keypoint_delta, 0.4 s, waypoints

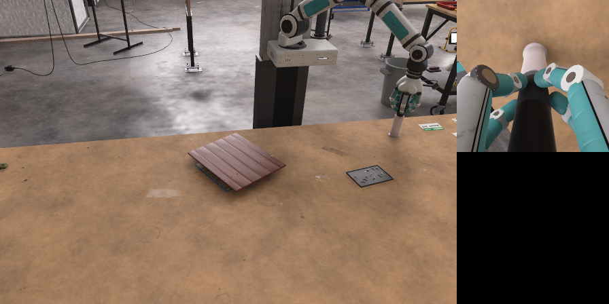R 758 724 1411, -2 100 3, -92 -1 -39, 32, tips 0 -23 147, 21 -12 147, 18 17 147, -8 22 146, -23 0 146. Base. Camera 864, 0 56 83, 100 0 0

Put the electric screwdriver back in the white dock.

R500500500516500506484500494t500490500i510500499m503511500r491507501l489492500 B500499500
